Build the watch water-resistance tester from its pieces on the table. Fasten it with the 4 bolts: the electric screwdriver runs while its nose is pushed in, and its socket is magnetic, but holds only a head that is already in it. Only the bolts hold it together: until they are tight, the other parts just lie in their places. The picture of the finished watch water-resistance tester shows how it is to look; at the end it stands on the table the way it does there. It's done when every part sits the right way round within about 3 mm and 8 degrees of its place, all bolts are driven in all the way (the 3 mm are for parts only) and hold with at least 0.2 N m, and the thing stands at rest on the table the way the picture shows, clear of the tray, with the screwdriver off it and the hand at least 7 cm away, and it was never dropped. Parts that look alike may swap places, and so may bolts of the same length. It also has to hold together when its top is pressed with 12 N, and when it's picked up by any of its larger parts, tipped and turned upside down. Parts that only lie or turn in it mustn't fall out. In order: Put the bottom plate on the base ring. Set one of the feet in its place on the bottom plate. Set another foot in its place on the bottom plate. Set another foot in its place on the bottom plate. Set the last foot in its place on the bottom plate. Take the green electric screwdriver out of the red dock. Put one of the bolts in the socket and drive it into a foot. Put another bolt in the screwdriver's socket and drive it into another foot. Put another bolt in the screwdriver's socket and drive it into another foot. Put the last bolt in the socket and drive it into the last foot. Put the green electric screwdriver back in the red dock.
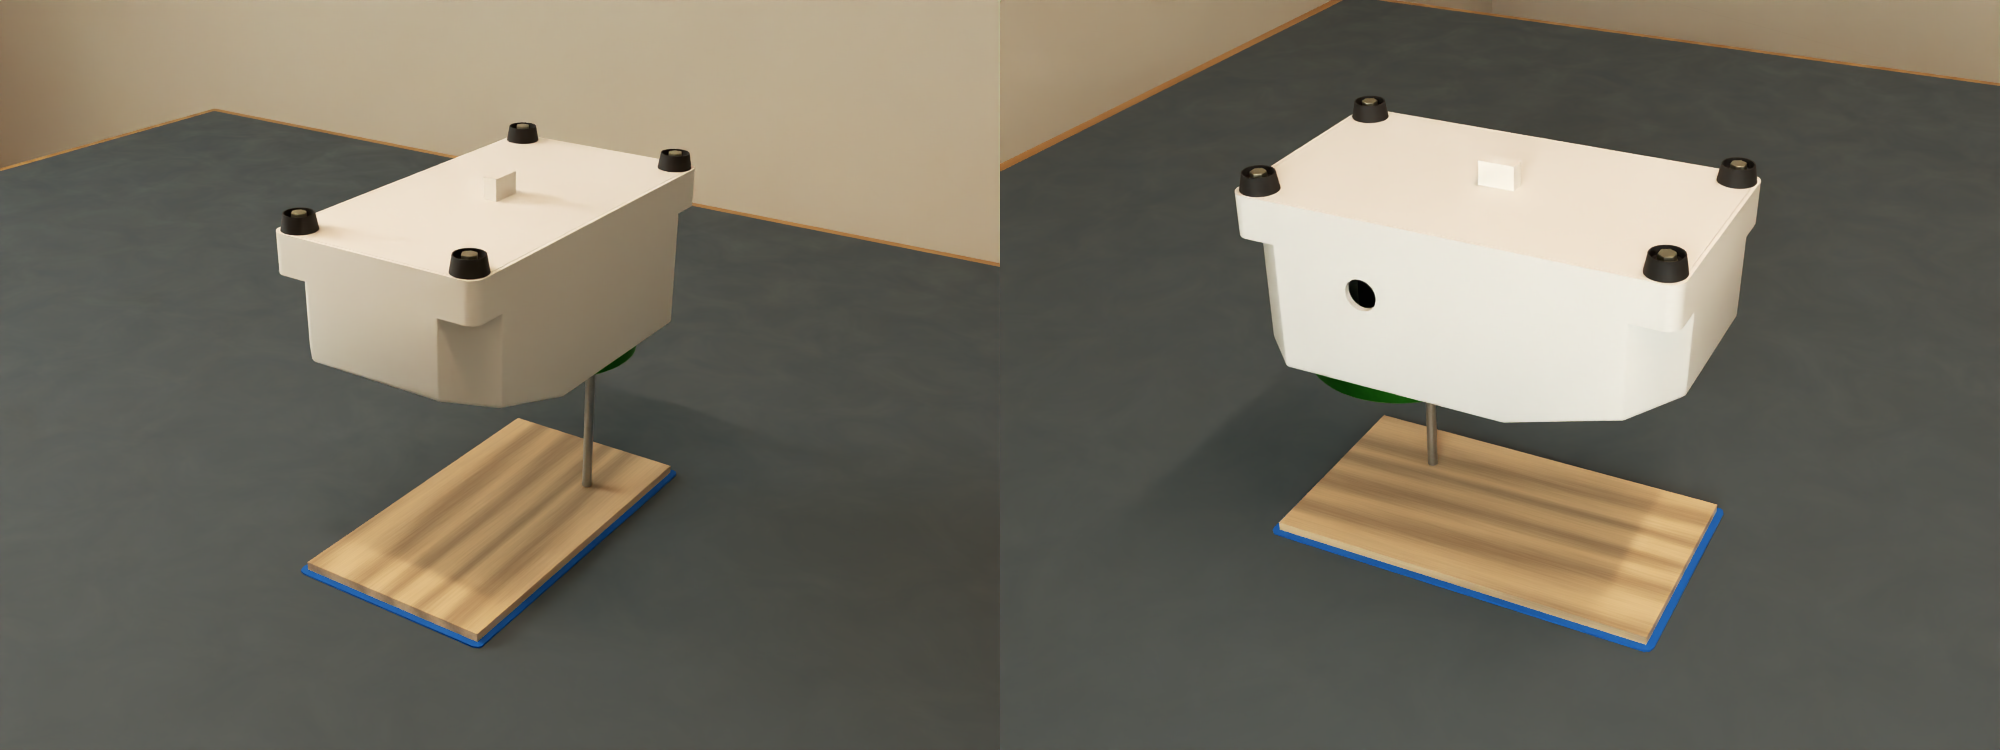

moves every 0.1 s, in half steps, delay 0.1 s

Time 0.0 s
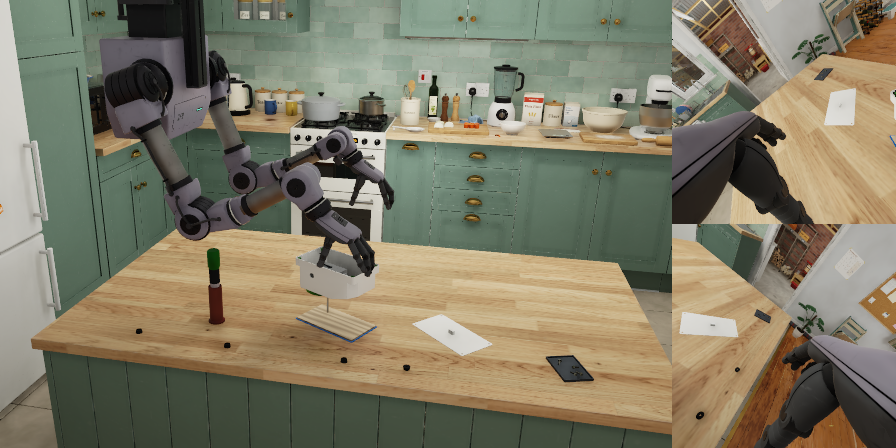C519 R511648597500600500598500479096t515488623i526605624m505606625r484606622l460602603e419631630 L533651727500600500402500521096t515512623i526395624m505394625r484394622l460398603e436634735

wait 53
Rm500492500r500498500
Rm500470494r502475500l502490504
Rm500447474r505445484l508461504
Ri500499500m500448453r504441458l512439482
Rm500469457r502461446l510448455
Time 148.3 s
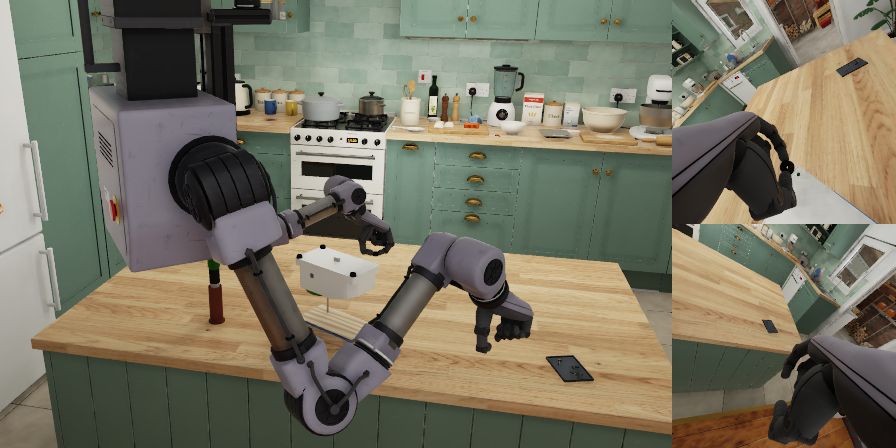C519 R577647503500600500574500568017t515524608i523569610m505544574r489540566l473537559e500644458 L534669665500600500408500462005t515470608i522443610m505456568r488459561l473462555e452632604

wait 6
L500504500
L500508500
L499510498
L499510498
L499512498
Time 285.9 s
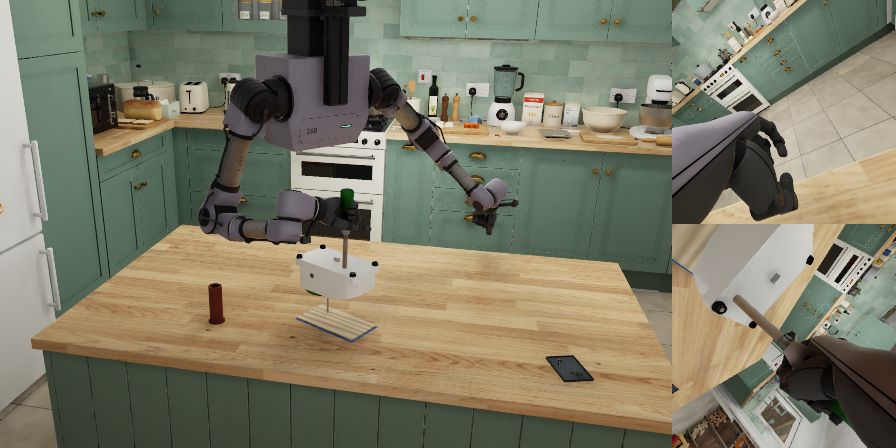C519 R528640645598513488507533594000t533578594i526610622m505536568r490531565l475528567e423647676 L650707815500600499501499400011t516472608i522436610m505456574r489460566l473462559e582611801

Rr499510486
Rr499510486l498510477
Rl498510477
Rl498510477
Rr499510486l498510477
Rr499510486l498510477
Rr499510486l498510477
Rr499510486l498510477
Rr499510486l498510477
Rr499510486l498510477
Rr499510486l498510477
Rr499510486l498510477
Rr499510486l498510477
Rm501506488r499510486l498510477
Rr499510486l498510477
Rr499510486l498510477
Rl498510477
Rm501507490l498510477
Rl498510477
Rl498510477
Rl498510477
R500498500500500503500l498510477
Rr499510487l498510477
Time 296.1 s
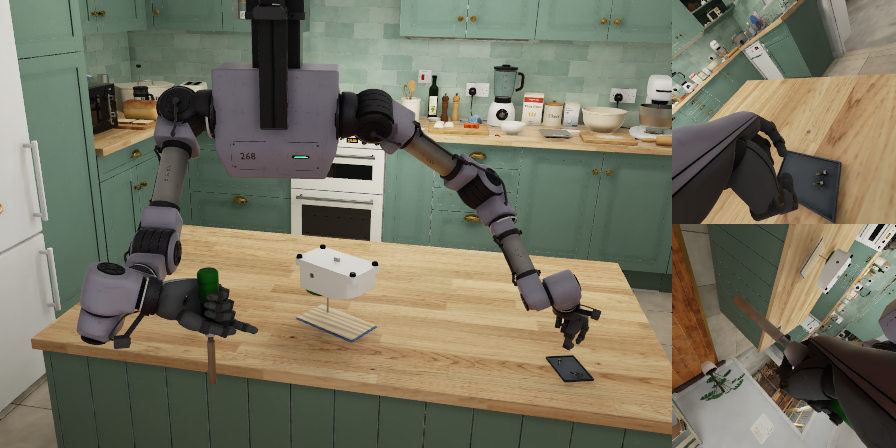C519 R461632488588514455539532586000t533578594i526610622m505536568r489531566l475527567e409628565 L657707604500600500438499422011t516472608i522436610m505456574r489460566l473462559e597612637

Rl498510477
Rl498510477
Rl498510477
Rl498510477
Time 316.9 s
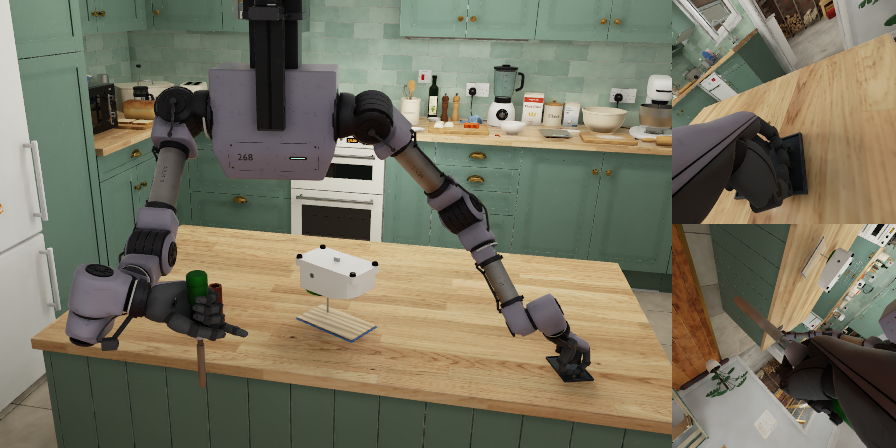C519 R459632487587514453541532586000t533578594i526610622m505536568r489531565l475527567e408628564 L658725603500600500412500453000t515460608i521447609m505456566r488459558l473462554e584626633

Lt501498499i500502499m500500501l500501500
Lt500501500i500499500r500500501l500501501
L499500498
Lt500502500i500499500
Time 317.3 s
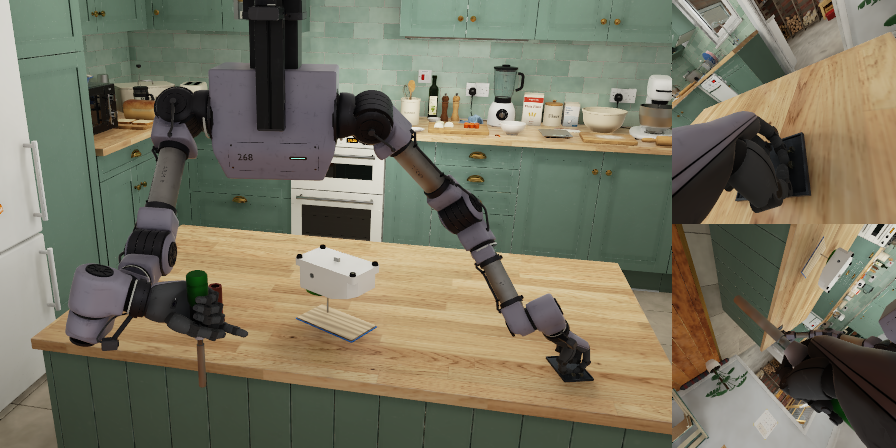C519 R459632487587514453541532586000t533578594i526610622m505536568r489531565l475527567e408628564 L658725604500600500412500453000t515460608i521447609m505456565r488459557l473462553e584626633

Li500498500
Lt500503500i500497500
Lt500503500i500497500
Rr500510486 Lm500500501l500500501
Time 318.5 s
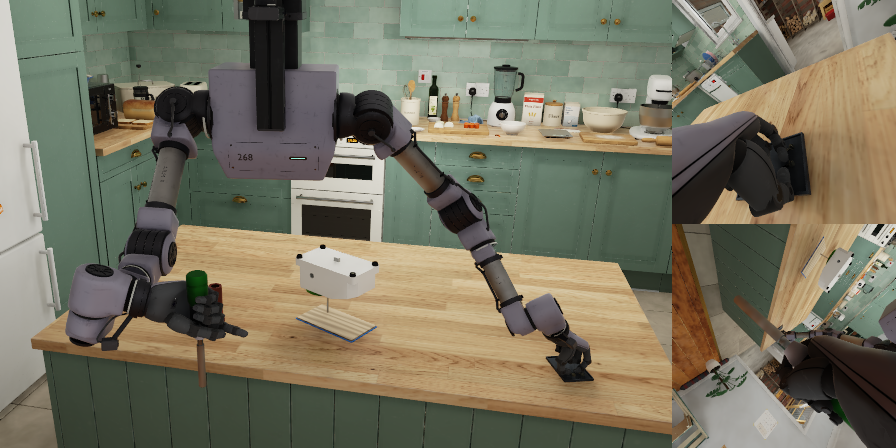C519 R459632487587514453541532586000t533578594i526610622m505536568r489531565l475527567e408628564 L658724604500600500412500453000t514464608i522443609m505456567r489460559l473462554e584626633

Rm501507491r500509486 Li500499500m500500506r500500505l500500504
Rm501507491r500509486 Lr500500505
Rm501507491 Lm500500503l500500502
Rm501507491r500510486
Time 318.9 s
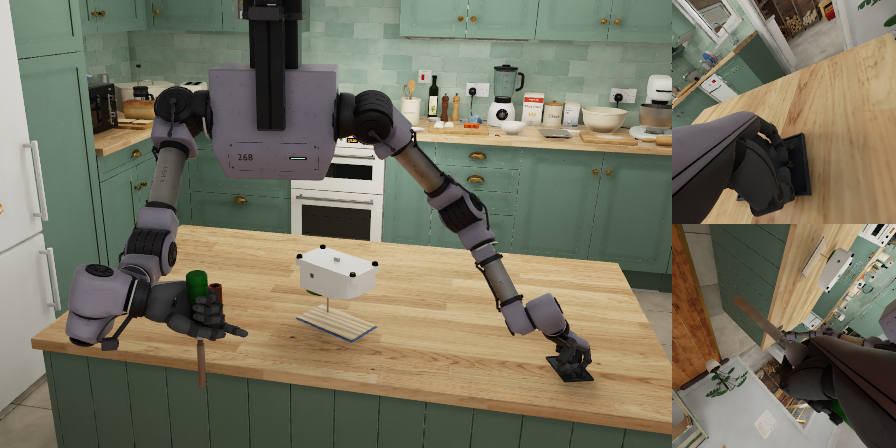C519 R459632487587514453541532586000t533578594i526610622m505536568r489531565l475527567e408628564 L658724604500600500412500453000t515464608i522442609m505456573r489460564l473462558e585626633

Rm501507491r500510486 Ll500500501
Rm501507491r500510486 L499502498
Rr500510486 L499504498
Rr500510486l498510477 L502504499
Rr500510486l498510477 L502504499
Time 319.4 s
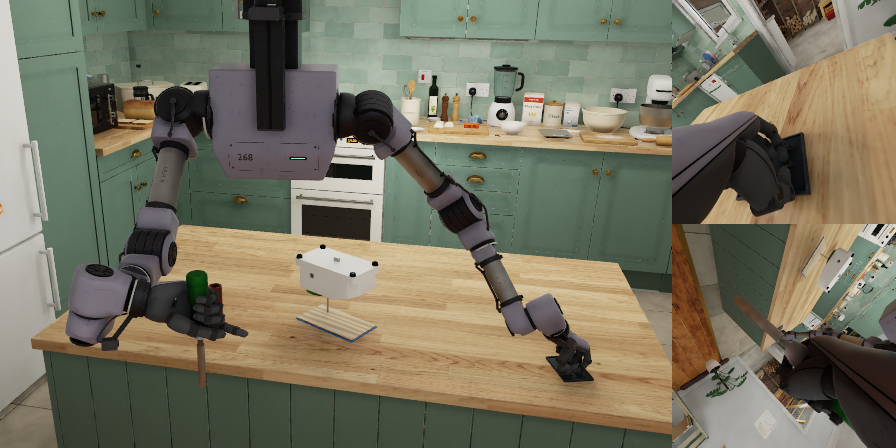C519 R459632487587514453541532586000t533578594i526610622m505536568r489531565l475527567e408628564 L658725603500600500412500453000t515464608i522442609m505456574r489460566l473462560e584626633

Rm501507492r500510486l498510477 L500504500
Rm501507492r500510486 L500500500i500500501
Rm501507492r500510486
Rm501507491r500510486
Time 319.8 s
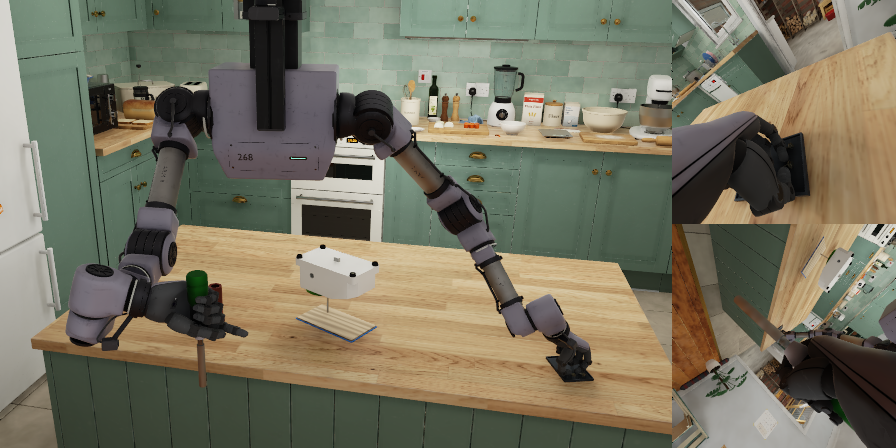C519 R459632487587514453541532586000t533578594i526610622m505536568r489531565l475527567e408628565 L658725603501600500412501453000t515464608i522443609m505456574r489460566l473462560e584626632

Rm501507491r500510486
Rm501507491r500510486 Li500499501
Rr500510486
Rm501507492r500510486
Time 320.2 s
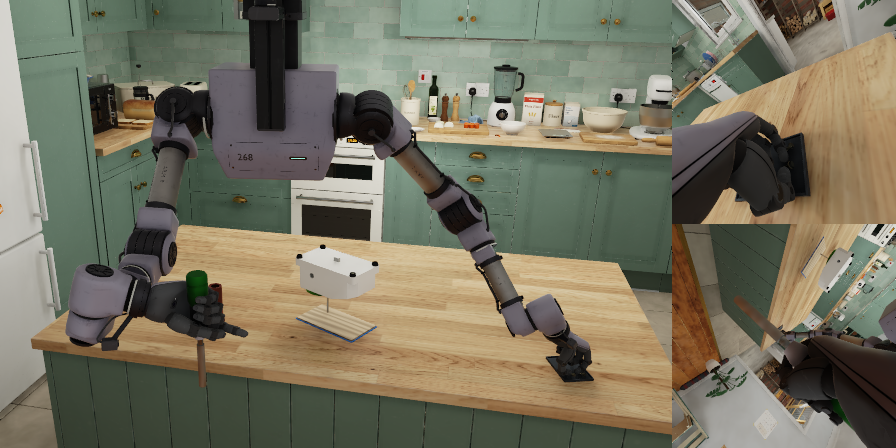C519 R459632487587514453541532586000t533578594i526610622m505536568r489531565l475527567e408628564 L658725603500600500412501453000t515464608i522443610m505456574r489460566l473462560e584626632

Rm501507492r500510486l498510478 Lt500499500i500501500
Rm501507492r500510486 Lt500496500i499505500
Rm501507491r500510486 Lt500495500
Rm501507491r500510486 Li499505500
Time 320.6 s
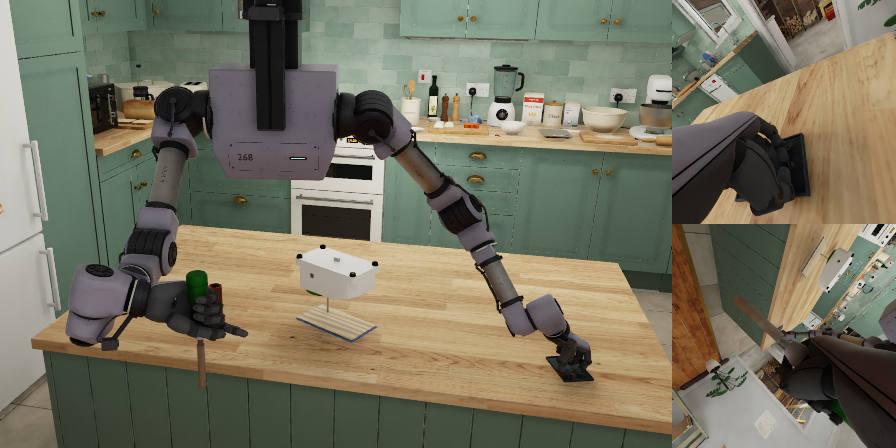C519 R459632487587514453541532586000t533578594i526610622m505536568r489531565l475527567e408628564 L658725603501600500412501453000t515463608i522444610m505456574r489460566l473462560e584626632

Rm501507491r500510486 L499500498t500496500i500504500
Rr500510487 Lt500500499i500502499
Rr500510487 Lt501497498i500504497m500500499r500500499l500500499
Rr500510486 Lt502495496i500506495m500500497r500500497l500500497
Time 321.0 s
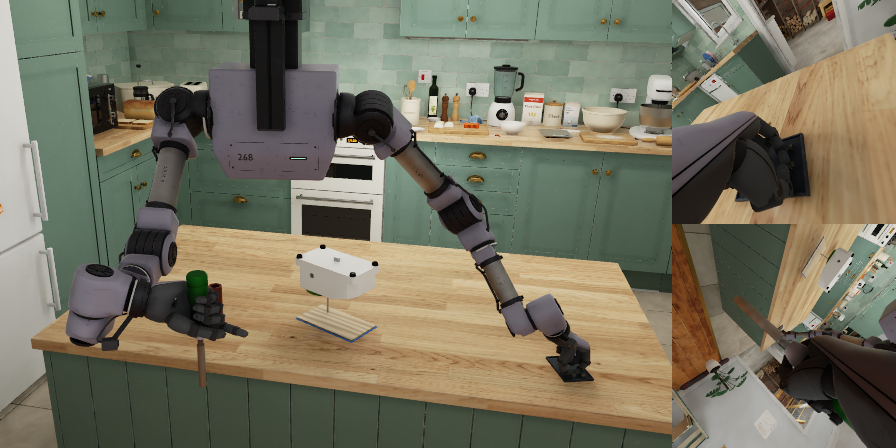C519 R459632487587514453541532586000t533578594i526610622m505536568r489531565l475527567e408628564 L658725603500600500412501453000t515460609i521448611m505456574r489460566l473462560e584626633

Rr500509486
Rm501507492r500509486 Lt501493497i499507496m500500497r500500497
Rm501507492r500510486 Lt501497499i500504498m500500497r500500497l500500498
Rr500510486 Lm500500497l500500498
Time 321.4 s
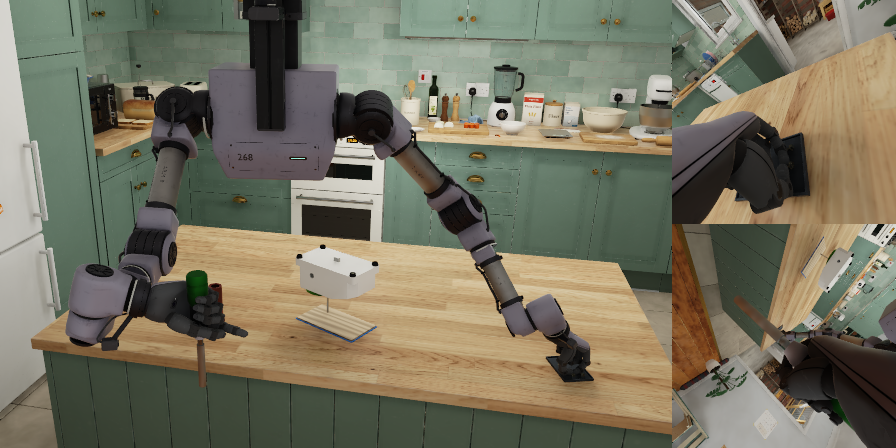C519 R459632487587514453541532586000t533578594i526610622m505536568r489531565l475527567e408628564 L658725603500600500412500453000t515460608i521448610m505456571r489460563l473462557e584626632

Rm501507491r500510486 Lm500500497r500499498
Rm501507491r500510486 Ll500499498
Rm501507491r500510486
Rm501507491r500510486
Rr500510486 Li500504497
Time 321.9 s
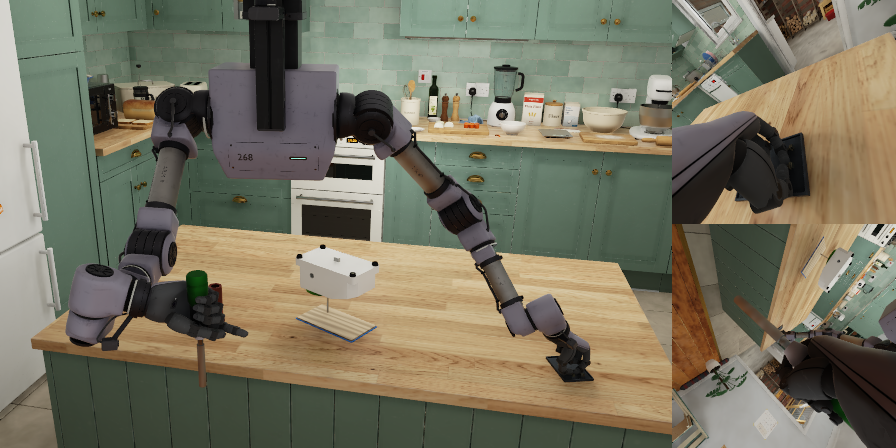C519 R459632487587514453541532586000t533578594i526610622m505536568r489531565l475527567e408628564 L658725603500600500412500453000t515460608i521448610m505456567r488459560l473461554e584626633

Rr500510486
Rm501507492r500510486
Rm501507492r500510486l498510477
Rm501507492r500510486l498510477
Rm501507491r500510486l498510477
Rm501507491r500510487
Rm501507491r500510487
Rr500510486
Rm501507492r500510486
Rm501507492r500510486
Rm501507492r500510486l498510478
Rm501507491r500510486
Rm501507491r500510486
Rm501507491r500510486
Rr500510486
Rm501507492r500510486
Rm501507492r500510486
Rr500510486
Rm501507491r500510486
Rm501507491r500510486
Rm501507491r500510486
Rm501507491r500510486 Lt502497499i500505497
Rr500510486
R506496508m501507492r500510486 L500488500
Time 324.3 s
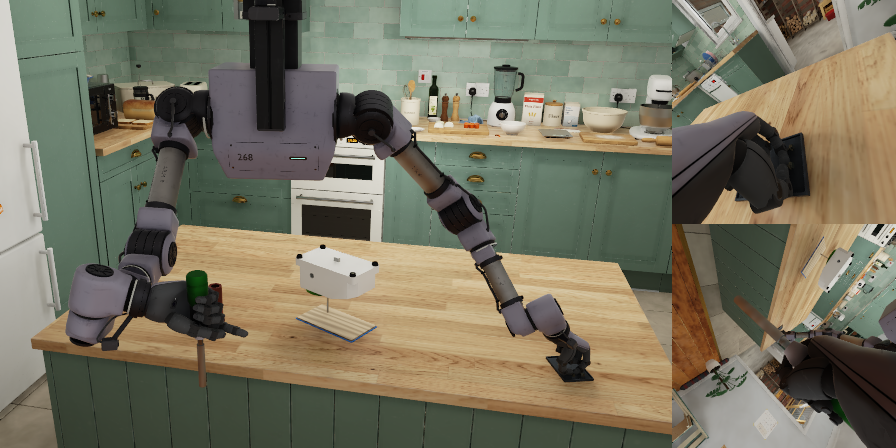C519 R459632487587514453541532586000t533578594i526610622m505536568r489531565l475527567e408628564 L658725603500600500412500453000t515460608i521448610m505456567r488459560l473461554e584626633

R516490520m501507492r500510486 L500468500
R531484536502498499500m501507492r500510486 L494452499500502503500
R546480548503496498500m501507491r500510486l498510477 L481448492498506507500
R553476558503494498500m501507491r500510486l498510477 L460456481496510514500
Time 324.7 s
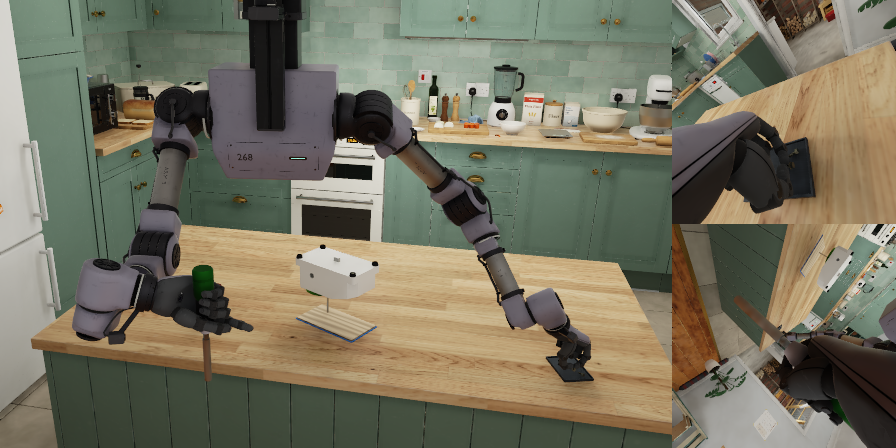C519 R462630491588513454540532586000t533578594i526610622m505536568r489531565l475527567e410631567 L657719603500600500411500454000t515460608i521448610m505456567r488459560l473461554e588620638

R556474565m501507491r500510486l498510477 L440468469496516521500
R554474565503496498500m501507492r500510486 L426476464494520525500
R551476559503496498500m501507492r500510486 L423480464493520526500
R540482545502494499500m501507492r500510486l498510478 L424482465494520525500
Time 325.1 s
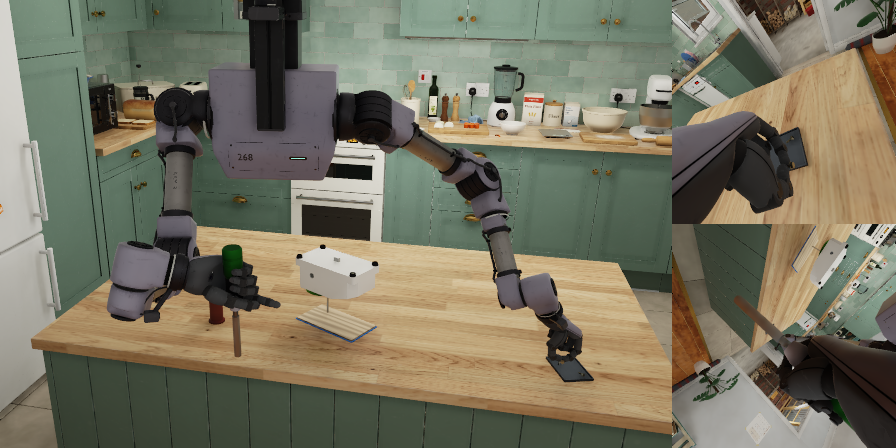C519 R475625506589512456539529587000t533578594i526610622m505536568r489531565l475527567e422638577 L643711597486599497407486465000t515460608i521448610m505456567r488459560l473461554e599603644

R529486531m501507492r500510486l498510478 L425480463494520525500
R515490516m501507491r500510486 L422482462493520526500
Rm501507491r500510486 L423484464493520526500
Rm501507491r500510486 L426486464494522525500
